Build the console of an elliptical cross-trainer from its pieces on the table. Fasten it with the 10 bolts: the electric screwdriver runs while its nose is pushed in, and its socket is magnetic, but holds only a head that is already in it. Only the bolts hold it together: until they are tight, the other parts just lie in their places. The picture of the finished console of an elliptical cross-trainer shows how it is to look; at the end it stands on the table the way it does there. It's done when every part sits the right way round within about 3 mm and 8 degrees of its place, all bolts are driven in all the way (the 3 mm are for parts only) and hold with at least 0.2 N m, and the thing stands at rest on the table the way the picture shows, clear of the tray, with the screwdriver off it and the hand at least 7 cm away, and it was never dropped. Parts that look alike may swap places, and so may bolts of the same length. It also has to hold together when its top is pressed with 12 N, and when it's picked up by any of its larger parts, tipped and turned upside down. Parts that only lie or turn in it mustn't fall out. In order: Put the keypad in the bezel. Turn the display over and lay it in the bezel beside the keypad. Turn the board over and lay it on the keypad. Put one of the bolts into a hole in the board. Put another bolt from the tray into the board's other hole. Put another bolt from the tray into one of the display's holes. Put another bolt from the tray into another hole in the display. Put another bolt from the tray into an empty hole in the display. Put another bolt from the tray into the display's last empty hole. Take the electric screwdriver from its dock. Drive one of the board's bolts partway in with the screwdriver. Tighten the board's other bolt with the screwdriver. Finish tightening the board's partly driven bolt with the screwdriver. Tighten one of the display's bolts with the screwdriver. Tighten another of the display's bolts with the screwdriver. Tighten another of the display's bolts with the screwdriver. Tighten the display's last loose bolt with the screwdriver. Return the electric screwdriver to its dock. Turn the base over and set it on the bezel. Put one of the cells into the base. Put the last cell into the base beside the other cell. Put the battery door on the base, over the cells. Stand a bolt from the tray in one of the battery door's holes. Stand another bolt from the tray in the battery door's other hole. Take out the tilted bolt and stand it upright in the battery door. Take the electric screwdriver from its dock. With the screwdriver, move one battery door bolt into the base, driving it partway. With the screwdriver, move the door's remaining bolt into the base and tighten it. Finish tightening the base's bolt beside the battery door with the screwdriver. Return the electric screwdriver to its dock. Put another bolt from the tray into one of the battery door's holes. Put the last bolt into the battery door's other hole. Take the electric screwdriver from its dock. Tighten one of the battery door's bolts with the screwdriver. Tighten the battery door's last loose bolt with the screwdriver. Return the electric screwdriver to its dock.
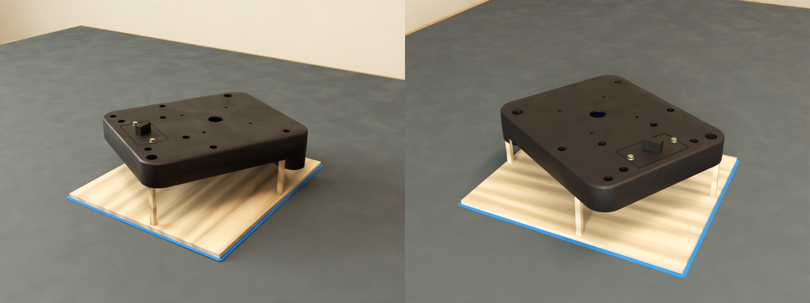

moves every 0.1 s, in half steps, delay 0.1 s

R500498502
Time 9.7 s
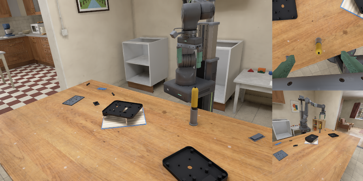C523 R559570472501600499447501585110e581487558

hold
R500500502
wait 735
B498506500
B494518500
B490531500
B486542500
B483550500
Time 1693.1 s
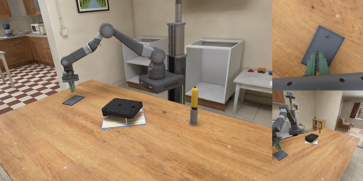C523 R369642585504598481400503493006e447535600

R491526507
R500512500500502502500
R502502500
hold
hold
hold
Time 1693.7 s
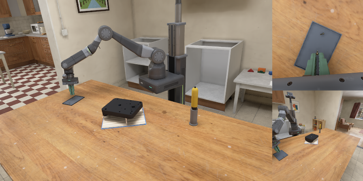C523 R366647586502598478400501496006e444539602

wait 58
R504506501
R504526501
R506540503
R504540503
R504528501
R502518500
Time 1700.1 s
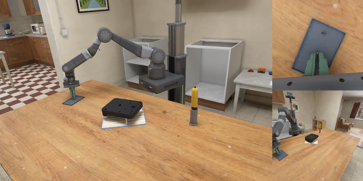C523 R367655587502598478400501496006e442543602

R500510502500500502515
R500502502500500500505
R502500500500500500500
hold
hold
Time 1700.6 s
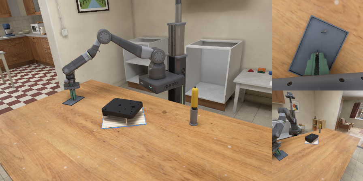C523 R367658587502597478400501496007e441545602

hold
hold
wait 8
R504480501
R504454501
R502432500
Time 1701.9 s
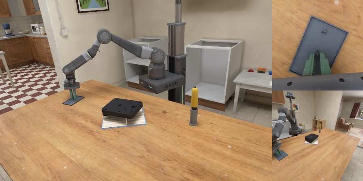C523 R367657587501597478400501496011e442543602

R500420502
R500420502
R500430500
R502450498
R503468496
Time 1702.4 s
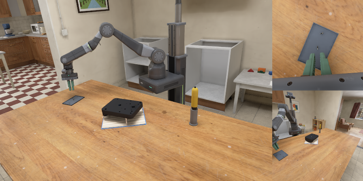C523 R366637587501597478400500496011e447533603

R502482498
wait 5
R502498498
hold
hold
hold
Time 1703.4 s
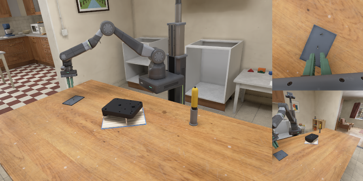C523 R366632587501597478400501496011e449531603

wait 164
R502496500
R502490500
R504482501
R504478499
R505490497504498501500
R503518492510498500500
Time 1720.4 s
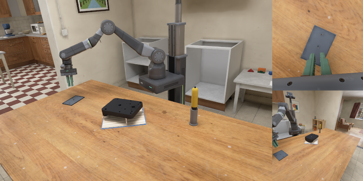C523 R367629587501598478400500496011e450530604

R502546488512498500500
R502564488510498502500
R503568494510500502500
R504558499508500501500
R505542497506498501500
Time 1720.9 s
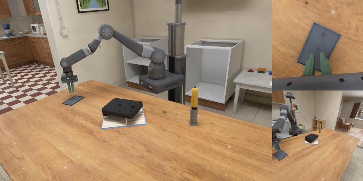C523 R367644585502599488400501495011e446537599

R502528498506498501500
R502516500
R502506500
hold
hold
hold
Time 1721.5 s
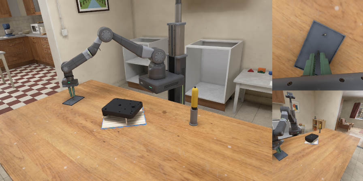C523 R367650584501600491400501494011e444541596

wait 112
R503508507500506500500
R504524515500514500500
R502530516500514500500
R502526512500510500500
R501520506500506500500
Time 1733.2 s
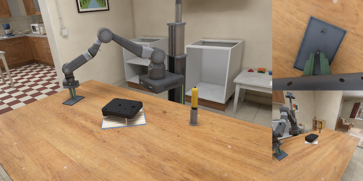C523 R367654587501600491400501501011e443543597

R502516500
R500510498
hold
R502500500
hold
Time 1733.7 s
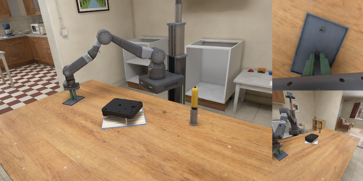C523 R367658588501600491400501504011e442545597

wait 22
R502500500500500500497
hold
hold
hold
hold
R502500500500500500497
